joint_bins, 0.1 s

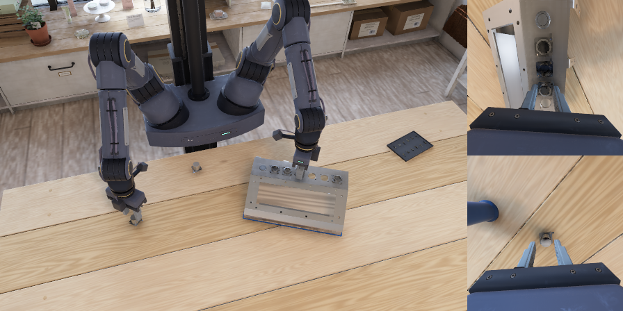R joints -9 37 -31 101 -3 41 28, 459 -318 52, 0 -1 -100, 67 74 -1, 38. L joints -17 33 -22 95 -10 54 60, 489 228 122, 0 0 -100, -83 56 0, 31. Torso joints 455. Base. Camera 1206 -183 1092, -64 17 -75, 26 96 -1

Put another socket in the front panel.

130 130 129 129 129 125 127 87 128 128 128 128 128 128 128 65 128 128 128 128
